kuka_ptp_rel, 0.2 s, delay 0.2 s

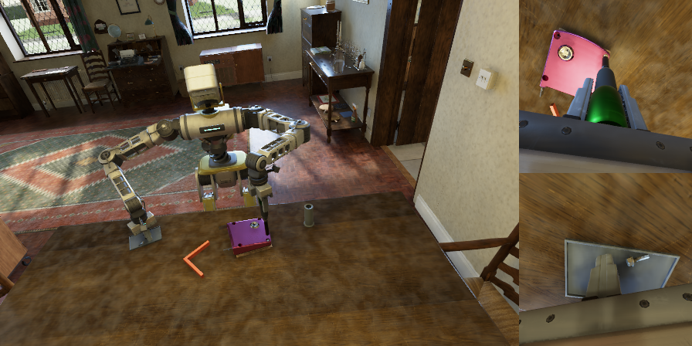R joints 44 72 -71 104 -110 69 -6, 363 -369 16, 0 0 -100, 63 -78 -1, 0. L joints 94 35 -89 83 -87 95 -22, 509 181 238, -1 2 -100, 94 34 0, 34. Torso joints 415. Base. Camera 1372 162 987, -82 2 -57, 10 99 -11

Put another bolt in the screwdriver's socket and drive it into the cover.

R: GRIP(0.7)
L: GRIP(0.0)
